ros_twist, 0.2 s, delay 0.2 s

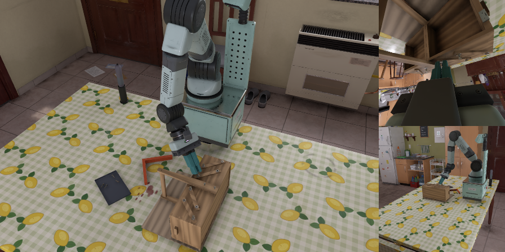R 364 92 941, 32 57 -76, -87 50 1, 6. Camera 1009 379 1735, -69 -33 -64, -42 91 -2

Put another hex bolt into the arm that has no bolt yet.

twist: {linear: {x: 0.001, y: -0.003, z: -0.011}, angular: {x: 0.00, y: 0.00, z: 0.00}}
gripper: {position: 0.000}
